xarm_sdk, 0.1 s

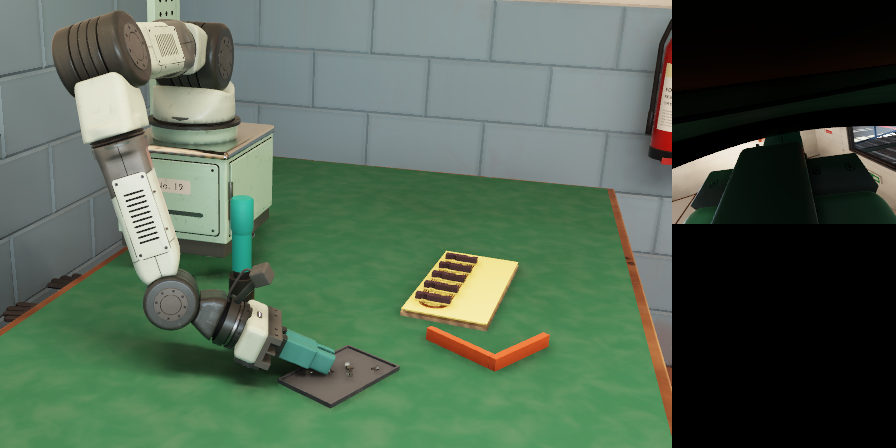R 335 -380 24, 87 29 -40, -31 95 0, 6. Camera 577 -1385 552, -21 93 -31, 97 24 4
arm.set_servo_cartesian([334.6, -380.4, 23.9, 179.3, 66.2, -162.4])
arm.set_gripper_position(51)

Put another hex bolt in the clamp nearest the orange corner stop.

arm.set_servo_cartesian([335.6, -377.9, 34.3, 179.8, 65.9, -161.7])
arm.set_gripper_position(63)
